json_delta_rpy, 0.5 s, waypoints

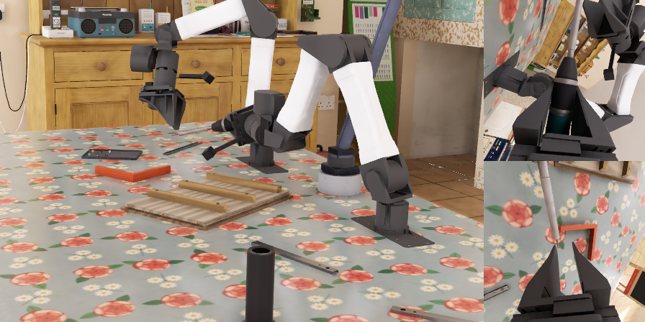R 293 -326 118, 27 42 -87, 65 59 49, 26. L 187 -216 131, -18 -98 2, 33 -4 94, 34. Camera 938 1542 473, -40 -89 -22, -92 40 2

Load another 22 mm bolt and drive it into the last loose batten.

{"right": {"position": {"x": 50.5, "y": 65.1, "z": 6.1}, "rotation": {"roll": -4.4, "pitch": -11.9, "yaw": 18.5}}, "left": {"position": {"x": 29.9, "y": 14.4, "z": 53.3}, "rotation": {"roll": 6.1, "pitch": 16.5, "yaw": 12.0}, "grip": 0.32}}
